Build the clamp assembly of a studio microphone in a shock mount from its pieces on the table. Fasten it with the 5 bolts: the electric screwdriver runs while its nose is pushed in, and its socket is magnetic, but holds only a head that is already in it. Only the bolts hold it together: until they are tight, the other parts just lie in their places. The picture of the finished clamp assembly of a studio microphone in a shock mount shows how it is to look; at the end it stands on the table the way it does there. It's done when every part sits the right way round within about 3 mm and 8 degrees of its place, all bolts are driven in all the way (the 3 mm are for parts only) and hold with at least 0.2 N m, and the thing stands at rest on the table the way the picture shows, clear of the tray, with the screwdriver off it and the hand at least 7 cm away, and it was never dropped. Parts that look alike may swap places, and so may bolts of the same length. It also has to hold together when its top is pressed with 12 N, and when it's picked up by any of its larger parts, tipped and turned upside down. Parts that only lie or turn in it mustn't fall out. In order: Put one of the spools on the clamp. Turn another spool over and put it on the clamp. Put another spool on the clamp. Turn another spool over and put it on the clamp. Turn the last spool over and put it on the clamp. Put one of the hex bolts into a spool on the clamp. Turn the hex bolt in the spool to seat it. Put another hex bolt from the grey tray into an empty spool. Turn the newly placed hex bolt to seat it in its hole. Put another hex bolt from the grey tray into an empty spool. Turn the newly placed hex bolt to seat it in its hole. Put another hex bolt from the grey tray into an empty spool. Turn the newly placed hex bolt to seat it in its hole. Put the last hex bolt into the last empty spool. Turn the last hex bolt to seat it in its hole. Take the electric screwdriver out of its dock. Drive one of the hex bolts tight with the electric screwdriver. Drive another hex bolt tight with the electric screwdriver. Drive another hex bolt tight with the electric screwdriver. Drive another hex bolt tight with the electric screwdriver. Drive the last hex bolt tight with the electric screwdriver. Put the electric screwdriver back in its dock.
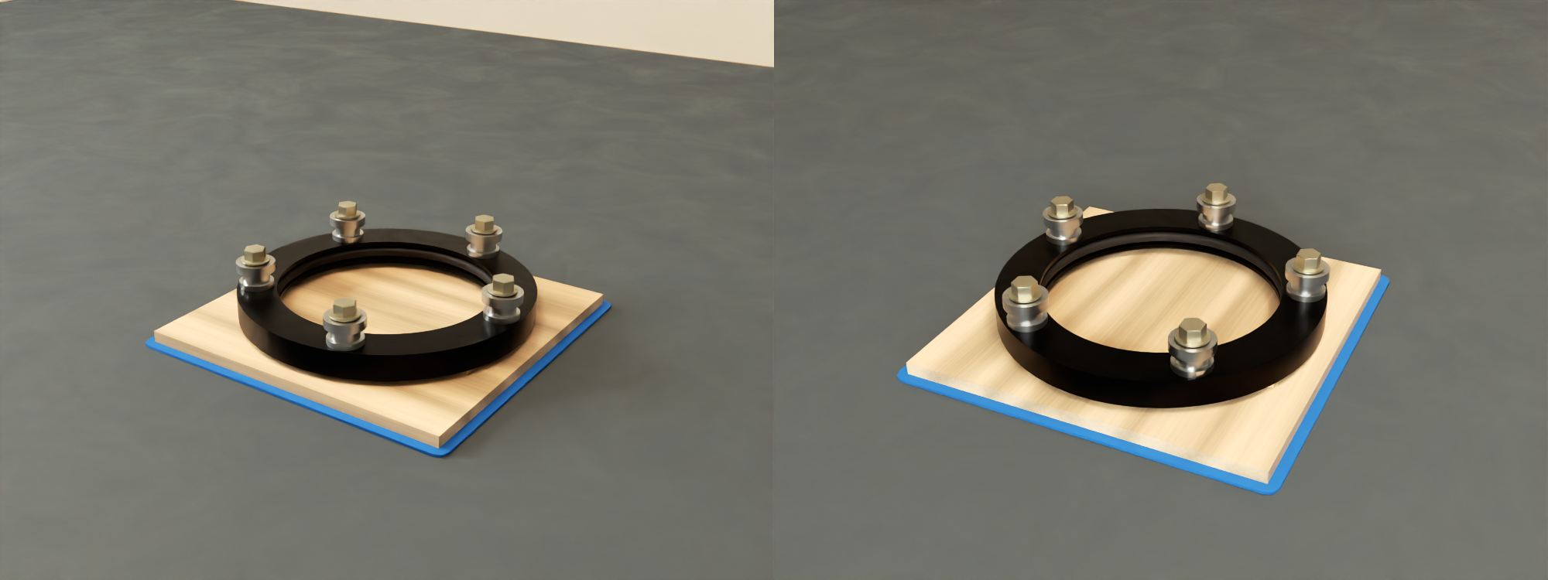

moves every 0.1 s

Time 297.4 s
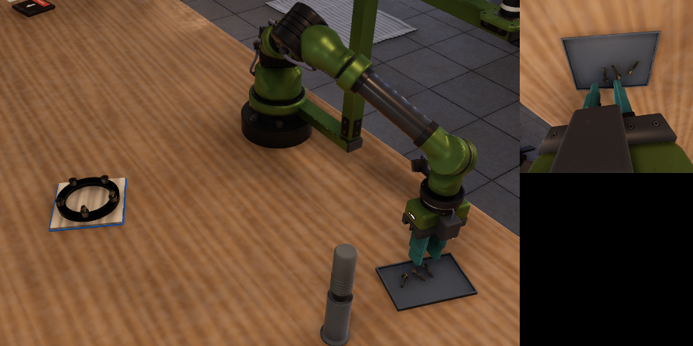C539 R574697429499600501407499463027e517609472

R500504499
hold
R500500500
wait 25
R500500500500500500494
R500501499
R500502499500500500487
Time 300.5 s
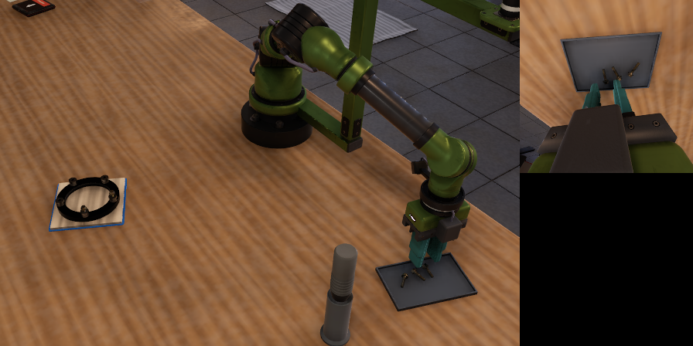C539 R574697428499600500407499464027e518609471

R499504500
R500506500
R500506500
R500504500
R500503500
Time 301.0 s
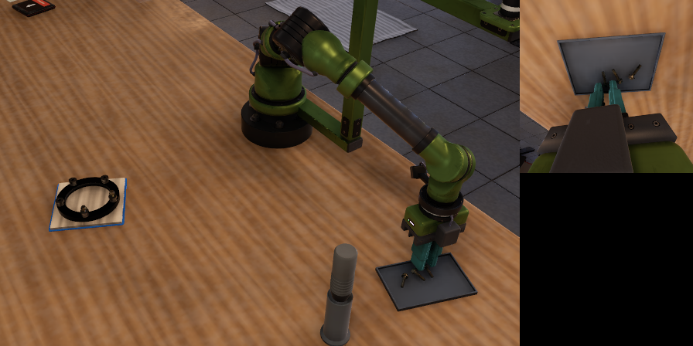C539 R574700428499600501407499464014e518610471

R500503500
R501503500
R501504500
R501505499
R500500500
hold
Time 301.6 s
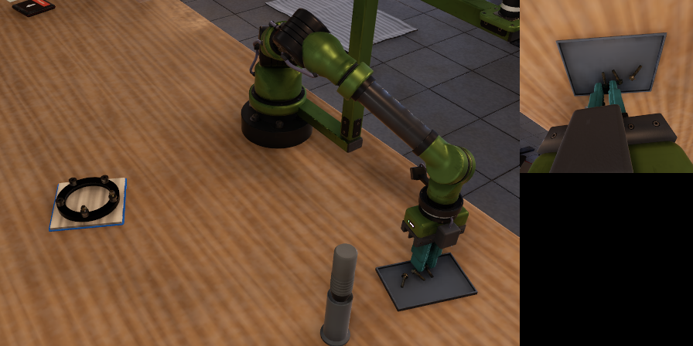C539 R574700428499600501407499463014e518611471

hold
hold
hold
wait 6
R501500499500500500486
hold
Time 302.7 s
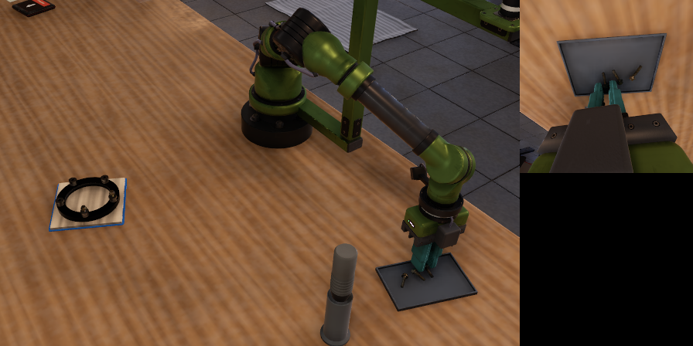C539 R574700428499600500407499463014e518610471

hold
hold
hold
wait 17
R500499500
R499496501
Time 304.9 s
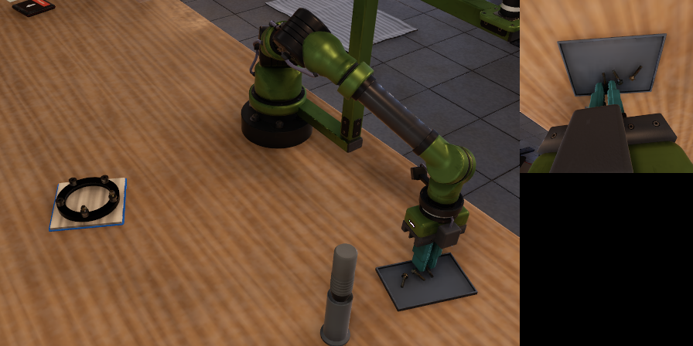C539 R574700428499600501407499463011e518610471

R496491503500502500500
R491486507500506499500
R484482513501511500500
R475479520501517500500
R467479526500522500500
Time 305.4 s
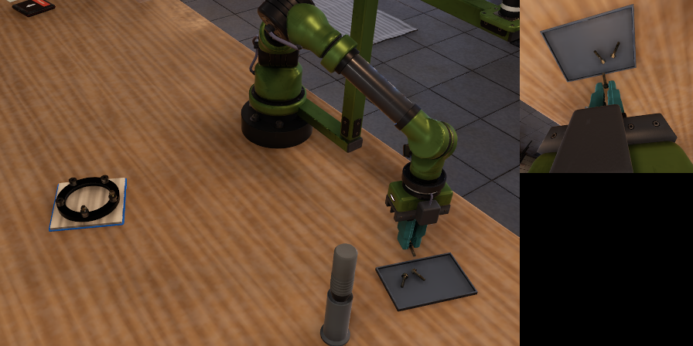C539 R567692434500600501402500479011e512601476

R462480530501525500500
R459482532502527500500e473469534
R457485532503528500500
R455489531504529500500
R453491529505530499500
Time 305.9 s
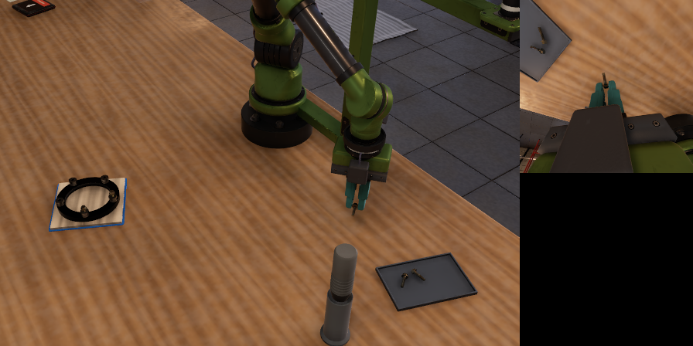C539 R543683452502600504406500534011e498584495

R453492527506530498500
R453494525506530497500
R452495523506530496500
R451497521506529495500e489491532
R451499520506529493500
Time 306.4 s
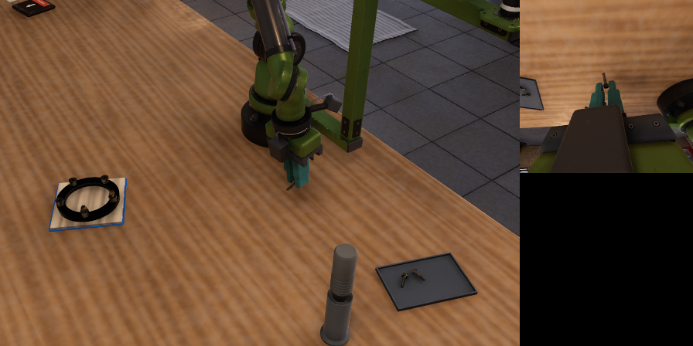C539 R517681464514598511438501578011e492576516

R450499520506529492500
R449499519505529492500
R450500516504528492500
R451501513503528491500
R452502512502528491500
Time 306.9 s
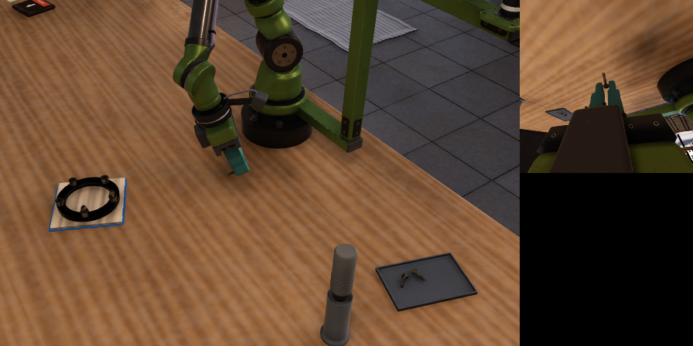C539 R490681473535594504487500599011e486575526

R452502513501527490500
R453500512499527489500
R453499510498527488500
R452500509497527488500
R450500508496527487500e469517522
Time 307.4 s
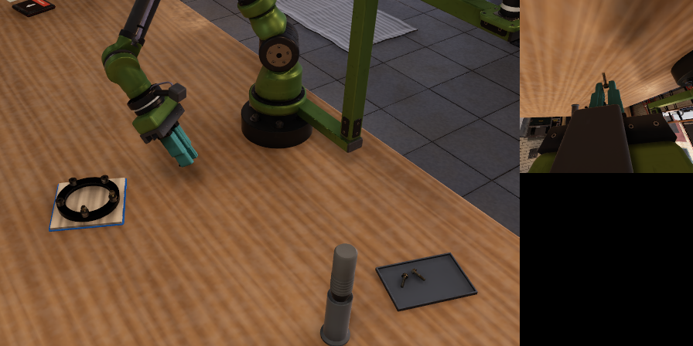C539 R467681479550585482532500595011e473580535

R448500505493527486500
R446501503491527486500
R445503503488528486500
R446504503486528486500
R451505502485526488500
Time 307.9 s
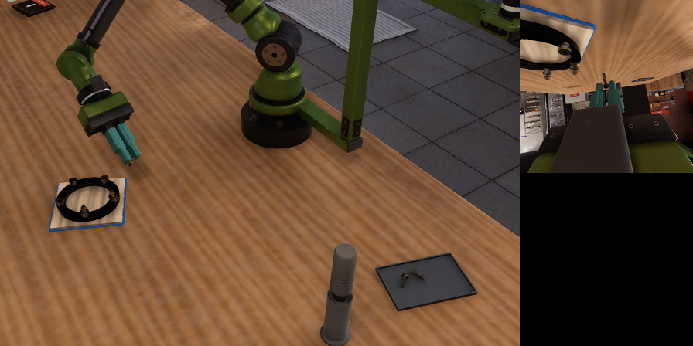C539 R435682481550560438578500563011e456594548

R457506501486523490500
R468507500489517493500
R478507499492512496500e490516507
R489505498495507498500
R496504499
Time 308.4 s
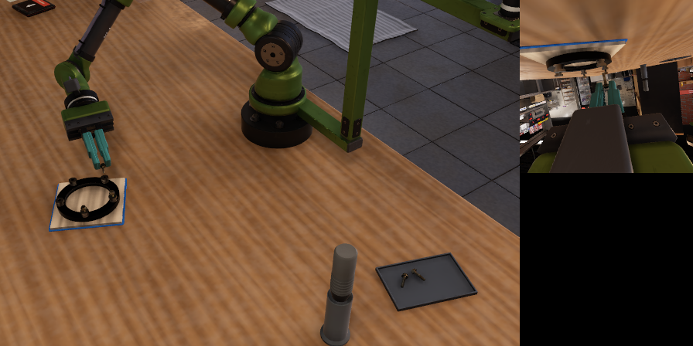C539 R422685481538544418591500542011e448605556

hold
R500501500
hold
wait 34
R500502500
R499503499
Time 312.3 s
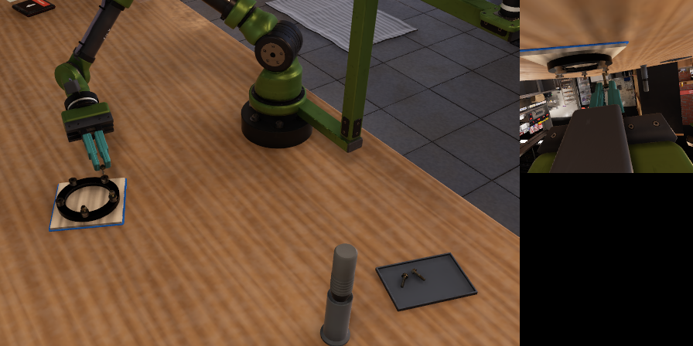C539 R422686481538544419591500542011e448606556

R499504499
R500504499
R501503499
R501503499
R501502500
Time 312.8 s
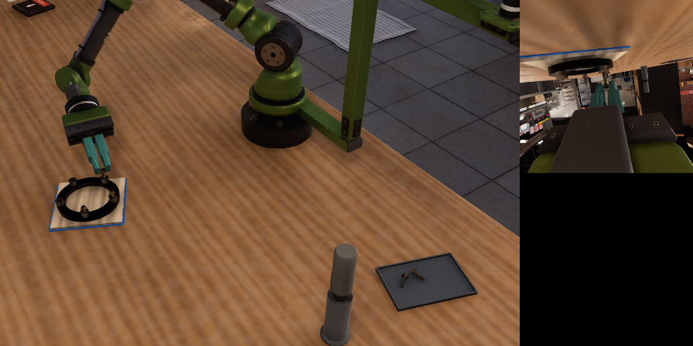C539 R422688480538544419591500542011e447607556

hold
hold
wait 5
R500501500
hold
R501501500
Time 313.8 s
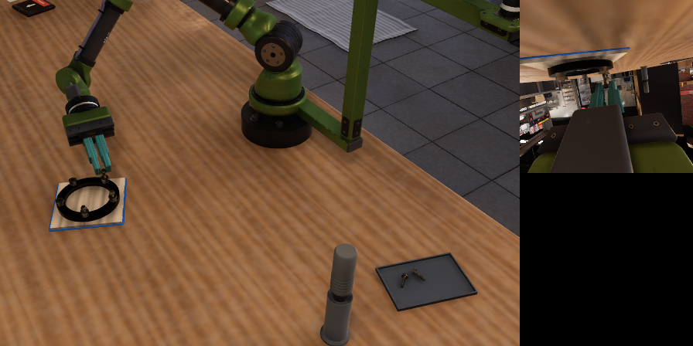C539 R422688480538544419591500542011e447607556

R501500500499500500500
R501499500497500499500
R500499500494500497500
R499500501491500496500
R498500503488500495500e492519506
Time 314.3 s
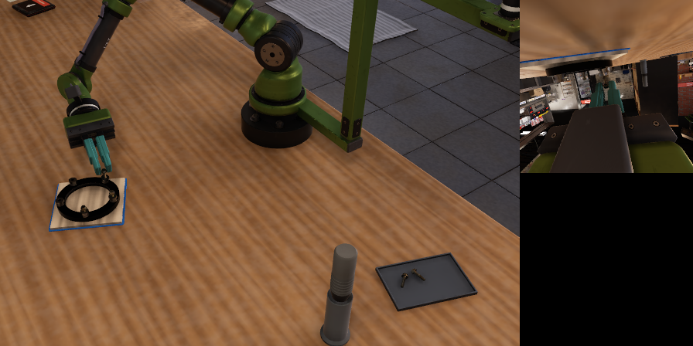C539 R422688481540533415591501542011e445612558

R499500504487500494500e491519502
R499500504488500494500
R499500503490500495500e493516502
R499500502493500497500
hold
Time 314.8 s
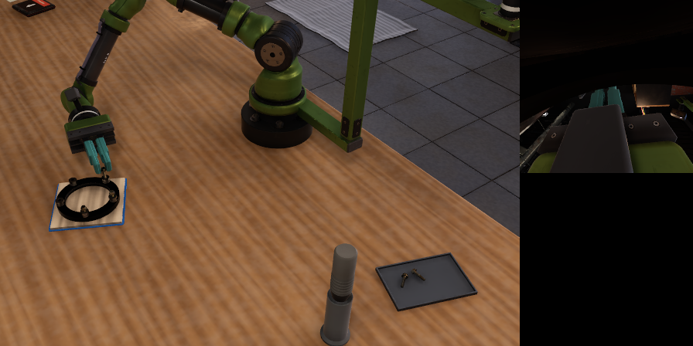C539 R422688482542514410591501542011e442620560

hold
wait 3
R500501500
hold
R500503500
R500504499
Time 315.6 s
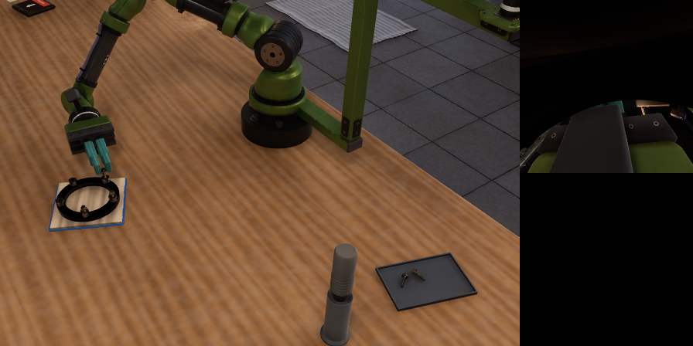C539 R422689482542514410591501542011e441621560

R500505499
R500505499
R500504500
R500503500
R500502500
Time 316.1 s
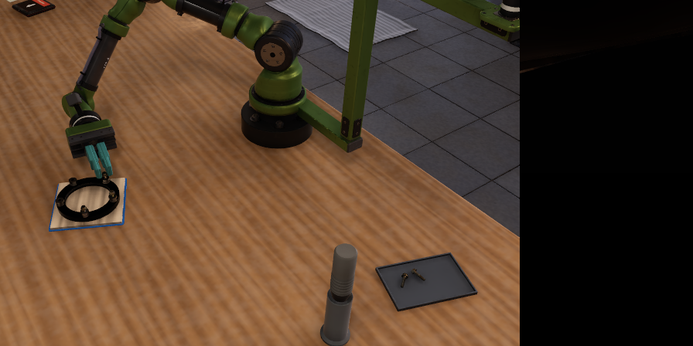C539 R422691482542514410591501542011e441623559

hold
R500501500
hold
hold
R500501500500500500500
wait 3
R500500501
R500499501
hold
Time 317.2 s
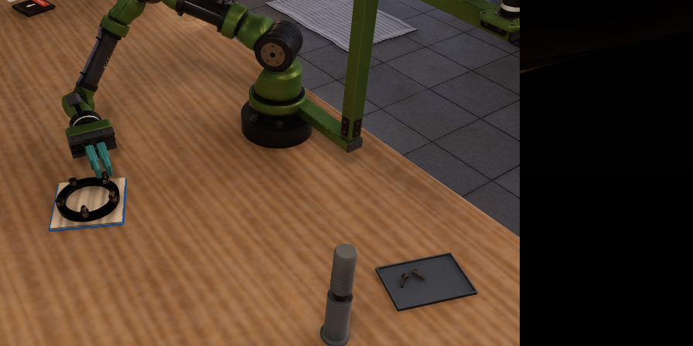C539 R422691482542514410591501542011e441623560

R500501500
hold
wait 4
R500501500500500500519
hold
hold
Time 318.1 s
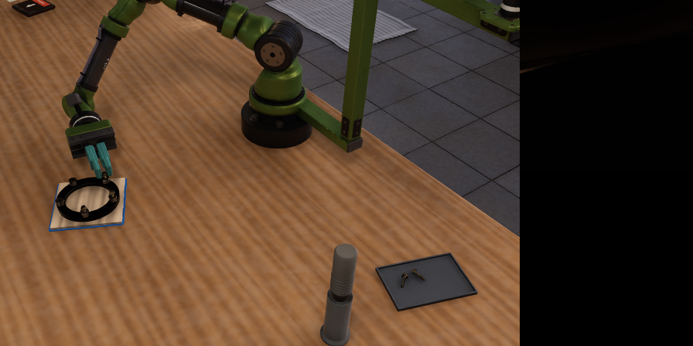C539 R422691482542514410591501542014e440623560

hold
hold
hold
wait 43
R500499500502497501500
R500499500504492502500
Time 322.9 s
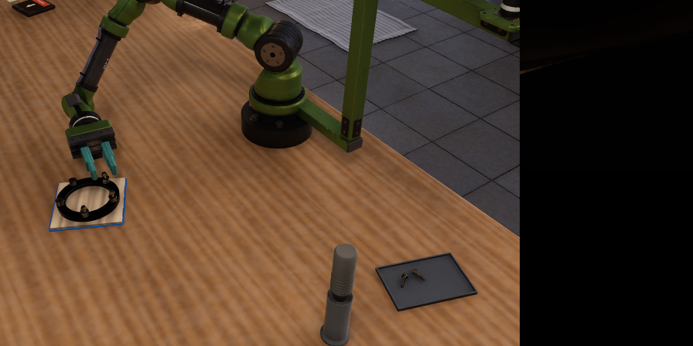C539 R422691482543515411590501544030e440623559

R500499500508483505500
R500499500511475507500
R500499500512469511500
R501500500512465513503
R501501499511463516500
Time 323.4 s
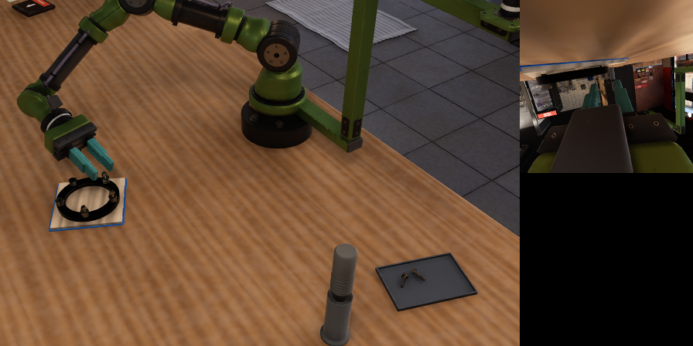C539 R422690482574539445560501580030e437625543

R500502500510462518500
R500502500507461519500
R500502501504460521494
R500501501500458522500
R499500502497456523500
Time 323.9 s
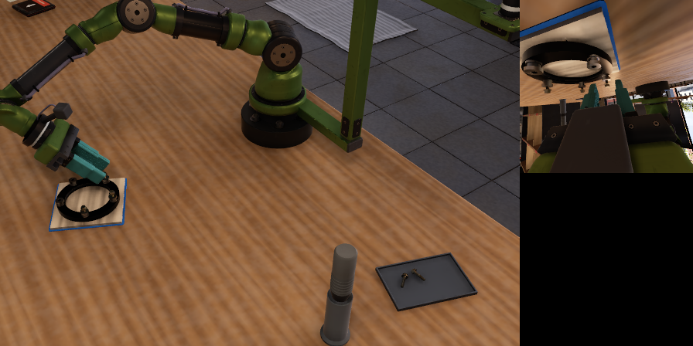C539 R422691482570571506490501600033e440622521

R499501501494456523500
R499501500490455522500
R499501500486455519500e519462514
R499500500483455517500
R498501500480456514500
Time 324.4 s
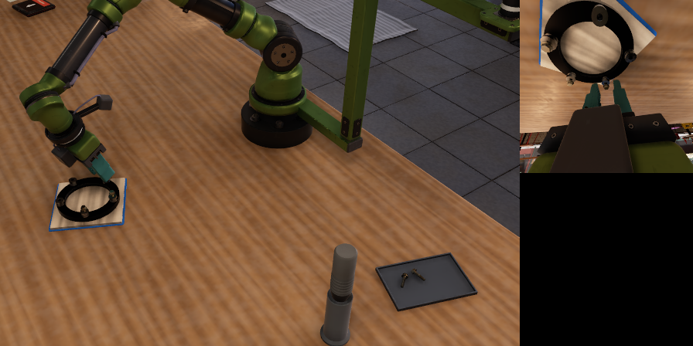C539 R421691483520594527419500558027e451602523

R499502499479456510500
R500503499481462506503e507486536
R500503499484469503500
R500503500489480501500
R500502500495491500500
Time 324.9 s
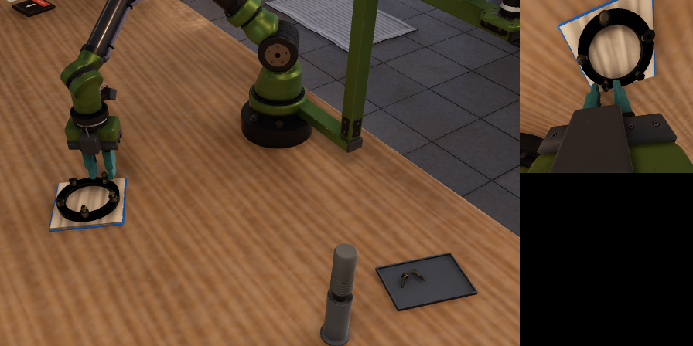C539 R421693482499600502400499499027e454595539

R500502500498498500503
R500501500499500500503
R500500500500500500494
hold
R500500500
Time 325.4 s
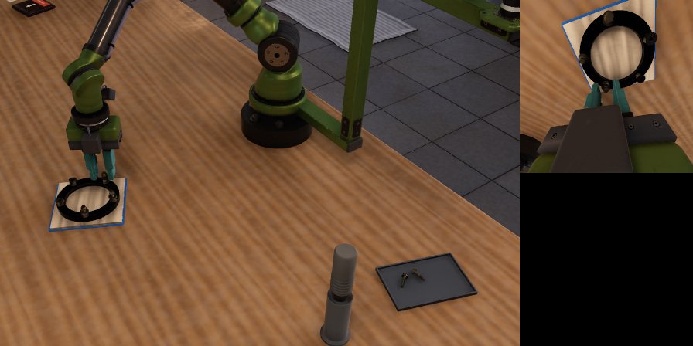C539 R421693482499600500400499496024e454595540

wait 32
R501501500
hold
R501501500
R501501500500500500476
hold
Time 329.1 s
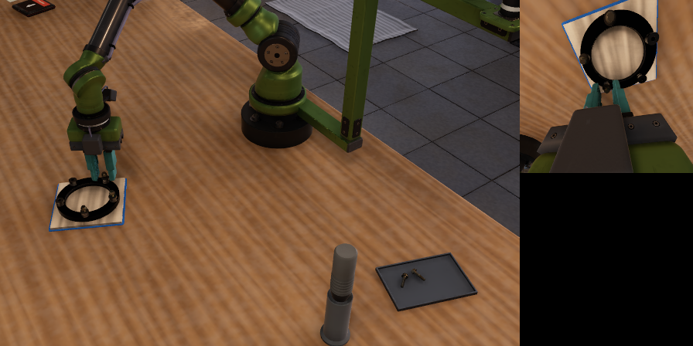C539 R421694482499600500400499496024e454595540

hold
hold
hold
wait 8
R500501501
R499502501
